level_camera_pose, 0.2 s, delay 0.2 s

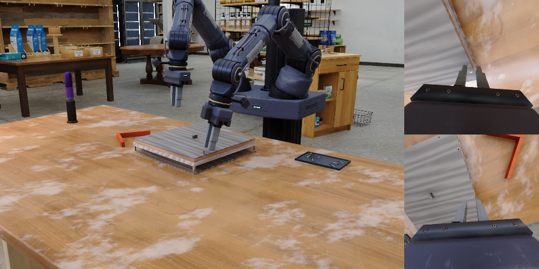R -97 284 1422, -7 100 -7, -55 2 83, 21. L 22 353 1128, -22 97 -8, 36 0 -93, 21. Base. Camera 431, 0 27 96, 100 0 0
R476571606493600493445502583021 L505588532478597492536500407021 B500500500

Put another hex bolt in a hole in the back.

L525586537491599505544508411019
